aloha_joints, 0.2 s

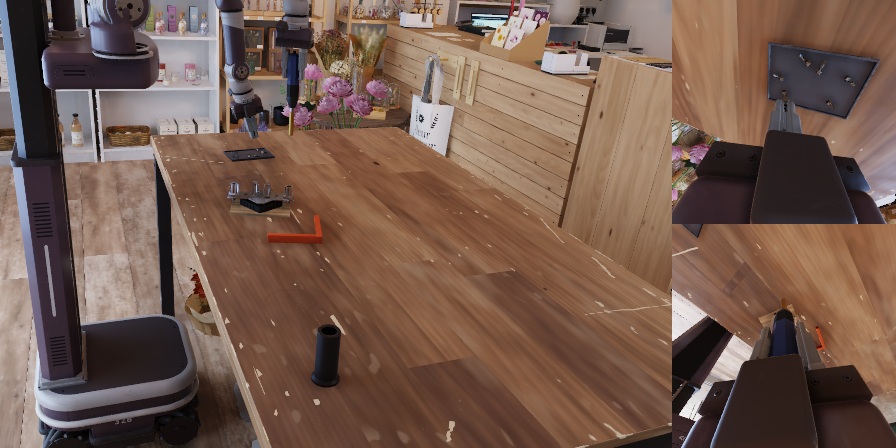R joints -17 33 22 76 0 48 -43, 507 -54 1096, 1 0 -100, 86 -50 1, 34. L joints 15 73 11 90 -2 -10 -102, 491 302 827, 27 7 -96, -96 -3 -28, 3. Torso joints 854. Base. Camera -26 -1707 1426, 35 84 -40, 93 -36 7
[0.259, 1.269, 0.184, 1.573, -0.027, -0.181, -1.772, 0.03, -0.293, 0.576, 0.382, 1.332, -0.001, 0.844, -0.746, 0.36, 0.854, 0.000, 0.000, 0.000]

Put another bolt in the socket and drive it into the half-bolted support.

[0.243, 1.221, 0.265, 1.666, -0.025, -0.485, -1.729, 0.00, -0.291, 0.575, 0.381, 1.332, 0.002, 0.846, -0.751, 0.26, 0.854, 0.000, 0.000, 0.000]
